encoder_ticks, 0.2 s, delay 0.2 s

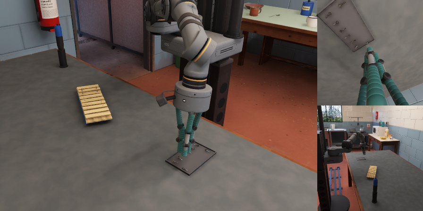R joints 6 -64 67 47 -26 69 -153, 526 429 78, 15 4 -99, -28 96 0, 11. Torso joints 738. Base. Camera 1054 875 612, -60 -63 -49, -73 68 1
2113,1315,2813,2584,1748,2837,304,11,738,0,0,2048

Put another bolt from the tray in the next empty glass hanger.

2114,1311,2797,2594,1754,2854,304,11,738,0,0,2048
